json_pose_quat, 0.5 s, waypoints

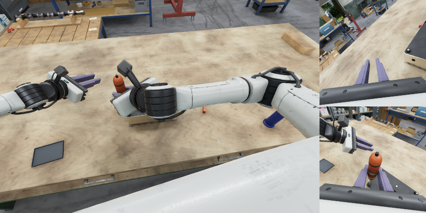R 497 19 971, 72 35 -60, 43 -90 0, 32. L 669 127 908, 70 -50 -51, -70 -64 -32, 22. Base. Head -16 55. Camera 139 -20 1356, 56 -16 -81, -28 -96 0
{"right": {"position": [0.497, 0.019, 0.971], "rotation": [0.099, -0.871, -0.199, -0.439], "gripper": 0.032}, "left": {"position": [0.669, 0.127, 0.908], "rotation": [0.060, 0.761, -0.420, 0.490], "gripper": 0.022}, "base": [0.000, 0.000, 0.000], "head": [-0.280, 0.953]}

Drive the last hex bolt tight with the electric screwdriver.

{"right": {"position": [0.498, 0.019, 0.964], "rotation": [0.099, -0.872, -0.199, -0.436], "gripper": 0.000}, "left": {"position": [0.670, 0.127, 0.907], "rotation": [0.060, 0.762, -0.420, 0.490]}, "head": [-0.279, 0.953]}
